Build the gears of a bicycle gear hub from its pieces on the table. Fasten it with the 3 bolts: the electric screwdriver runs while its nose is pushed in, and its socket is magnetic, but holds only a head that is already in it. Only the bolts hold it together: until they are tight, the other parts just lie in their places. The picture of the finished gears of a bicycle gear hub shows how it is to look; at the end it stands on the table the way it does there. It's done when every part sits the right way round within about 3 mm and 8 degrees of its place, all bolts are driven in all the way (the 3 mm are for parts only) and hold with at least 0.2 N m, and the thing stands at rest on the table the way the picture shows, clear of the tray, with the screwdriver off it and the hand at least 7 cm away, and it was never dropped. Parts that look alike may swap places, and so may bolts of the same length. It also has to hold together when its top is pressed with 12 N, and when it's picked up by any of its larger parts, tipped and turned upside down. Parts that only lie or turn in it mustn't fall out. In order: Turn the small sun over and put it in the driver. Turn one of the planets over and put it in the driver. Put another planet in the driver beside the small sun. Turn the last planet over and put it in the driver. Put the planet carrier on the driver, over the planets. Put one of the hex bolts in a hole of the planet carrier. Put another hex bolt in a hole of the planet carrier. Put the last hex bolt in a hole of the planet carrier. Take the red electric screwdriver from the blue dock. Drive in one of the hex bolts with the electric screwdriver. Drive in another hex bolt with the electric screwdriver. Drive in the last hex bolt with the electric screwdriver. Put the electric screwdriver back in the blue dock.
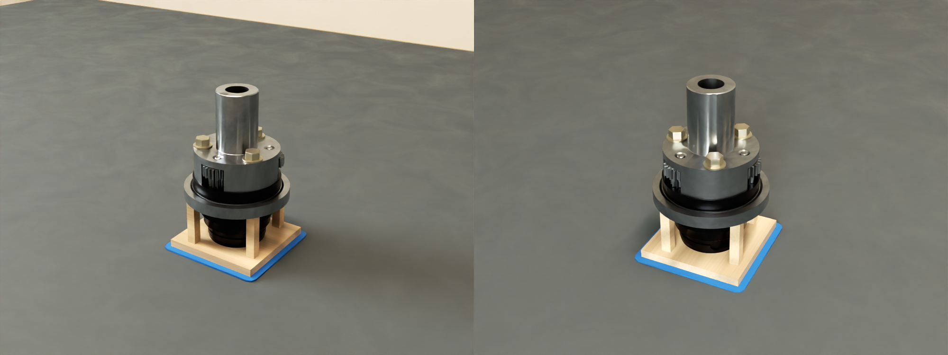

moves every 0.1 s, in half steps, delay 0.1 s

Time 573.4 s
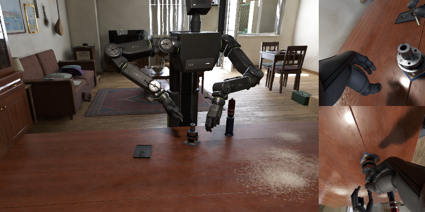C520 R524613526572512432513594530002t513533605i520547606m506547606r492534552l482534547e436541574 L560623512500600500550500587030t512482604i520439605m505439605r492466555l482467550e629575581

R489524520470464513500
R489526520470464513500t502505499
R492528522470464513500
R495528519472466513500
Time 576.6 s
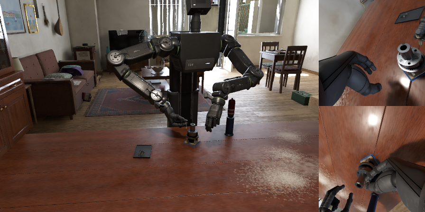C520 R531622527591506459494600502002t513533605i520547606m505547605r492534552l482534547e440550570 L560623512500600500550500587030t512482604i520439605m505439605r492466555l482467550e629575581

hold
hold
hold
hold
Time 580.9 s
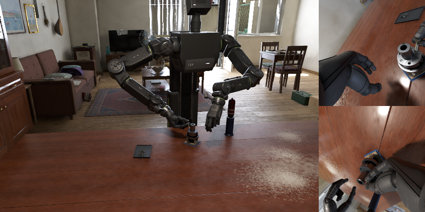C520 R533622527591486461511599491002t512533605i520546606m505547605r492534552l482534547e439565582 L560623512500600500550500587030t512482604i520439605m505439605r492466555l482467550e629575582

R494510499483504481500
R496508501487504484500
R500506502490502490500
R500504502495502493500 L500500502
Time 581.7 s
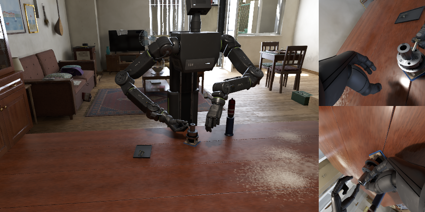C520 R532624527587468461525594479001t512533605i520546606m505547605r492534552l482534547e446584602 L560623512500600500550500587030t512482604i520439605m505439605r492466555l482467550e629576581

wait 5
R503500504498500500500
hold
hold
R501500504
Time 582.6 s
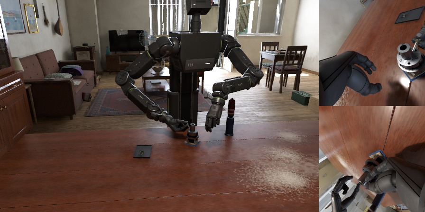C520 R532624527587468462525594478001t512533605i520546606m505547605r492534552l482534547e446584603 L560623512500600500550500587030t512482604i520439605m505439605r492466555l482467550e629576581

R499500504
R499502504
hold
R499500506
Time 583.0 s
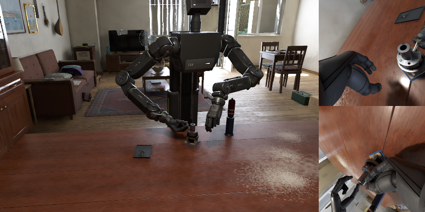C520 R532624527587468462525594478001t512533605i520546606m505547605r492534552l482534547e446584603 L560623512500600500550500587030t512482604i520439605m505439605r492466555l482467550e629576581

hold
hold
R501500504503500504500
R502500502505500505500
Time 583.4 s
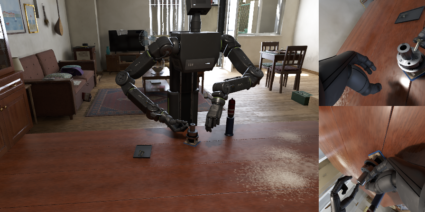C520 R531624528587468462525594478001t512533605i520546606m505547605r492534552l482534547e446584604 L560623512500600500550500587030t512482604i520439605m505439605r492466555l482467550e629576581

R504498501505500507500
R506496499506500509500
R506494499508500513500
R508494499511498516500
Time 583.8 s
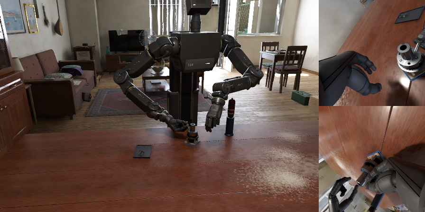C520 R532625527588473461521596481002t512533605i520546606m505547605r492534552l482534547e444581600 L560623512500600500550500587030t512482604i520439605m505439605r492466555l482467550e629576581

R508494501513498518500
R508492501513498518500
R506492499513498518500
R502492500513500518500
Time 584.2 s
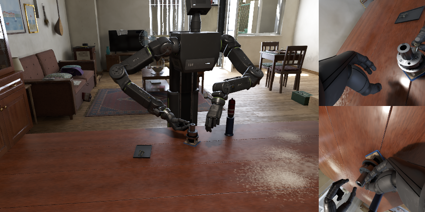C520 R534624527590484460512598488000t512533605i520545606m505547605r492534552l482534547e440571587 L560623512500600500550500587030t512482604i520439605m505439605r492466555l482467550e629576581

R499494496514500520500t500504499m500498500
R497494496514502522500
R495496497514502524500
R496496499516500524500
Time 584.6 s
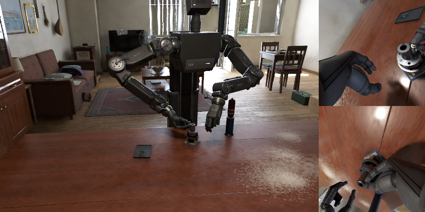C520 R535623526591496459502600495000t512534605i520545606m505546605r492534552l482534547e441559572 L560623512500600500550500587030t512482604i520439605m505439605r492466555l482467550e629576582

R496498501511500518500
hold
R500500502503498506500
hold
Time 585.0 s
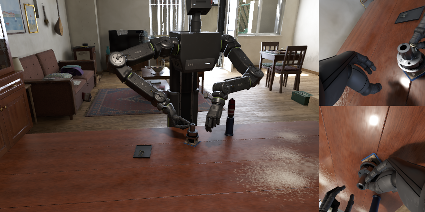C520 R534624526591507459493600501000t512534605i520545606m505546605r492534552l482534547e442551566 L560623512500600500550500587030t512482604i520439605m505439605r492466555l482467550e629576581

hold
R502500502500500500500
R501500504
Rm500498499
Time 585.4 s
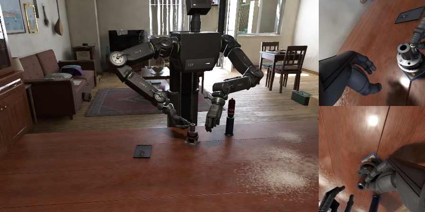C520 R534624525591508459492600501000t512534605i520545606m505546605r492534552l482534547e443551565 L560623512500600500550500587030t512482604i520439605m505439605r492466555l482467550e629576581

hold
hold
hold
hold
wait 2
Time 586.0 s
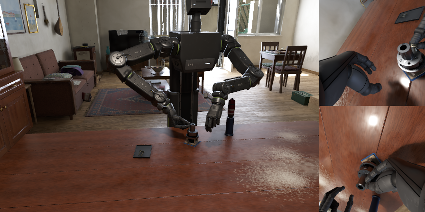C520 R534624526591507459492600501000t512534605i520545606m505546605r492534552l482534547e443551565 L560623512500600500550500587030t512482604i520439605m505439605r492466555l482467550e629576582

hold
hold
hold
hold
hold
hold
hold
hold
hold
hold
Rt500503499
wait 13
Ri500498499
hold
hold
hold
hold
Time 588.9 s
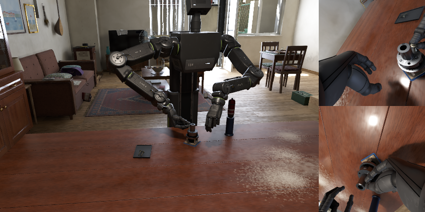C520 R534624526591507459492600501000t512534605i520544605m505546605r492534552l482534547e443551565 L560623512500600500550500587030t512482604i520439605m505439605r492466555l482467550e629576581

hold
hold
hold
hold
hold
hold
hold
hold
hold
hold
hold
hold
hold
hold
hold
hold
hold
hold
hold
hold
hold
hold
hold
hold
hold
hold
hold
hold
Rt501504499
hold
hold
Rt500503499
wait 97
R500498500
hold
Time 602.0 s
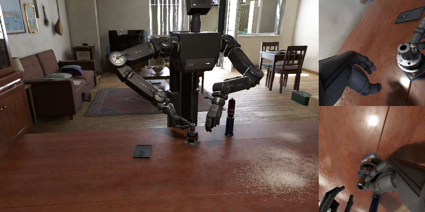C520 R534624526591507459492600501000t513534605i520544605m505546605r492534552l482534547e443551565 L560623512500600500550500587030t512482604i520439605m505439605r492466555l482467550e629576582

R500500498
hold
R498500500
R498500502
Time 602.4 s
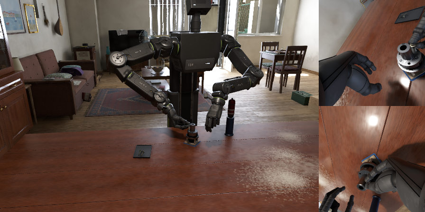C520 R534624525591507459492600501000t513534605i520544605m505546605r492534552l482534547e443551565 L560623512500600500550500587030t512482604i520439605m505439605r492466555l482467550e629576582

hold
R498502502
R498504502
R500506502
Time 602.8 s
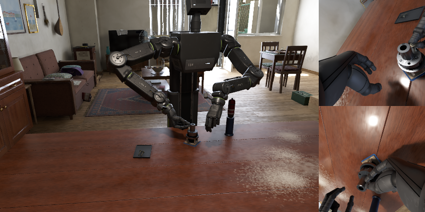C520 R533624525591507459492600501000t513534605i520544605m505546605r492534552l482534547e443551565 L560623512500600500550500587030t512482604i520439605m505439605r492466555l482467550e629576582

R502506502
R502506502
hold
hold
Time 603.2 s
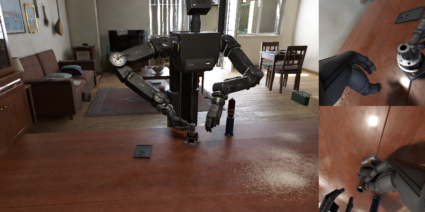C520 R533625525591507459493600502000t513534605i520544605m505546605r492534552l482534547e443552565 L560623512500600500550500587030t512482604i520439605m505439605r492466555l482467550e629576582

hold
hold
hold
hold
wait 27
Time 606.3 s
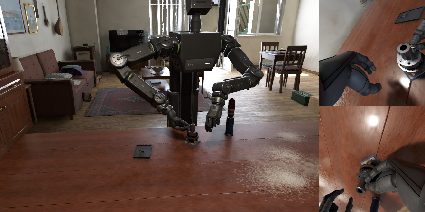C520 R533626525591507459492600502000t513534605i520544605m505546605r492534552l482534547e443552565 L560623512500600500550500587030t512482604i520439605m505439605r492466555l482467550e629576582

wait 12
Rt499503499
hold
hold
Rt500503499
hold
hold
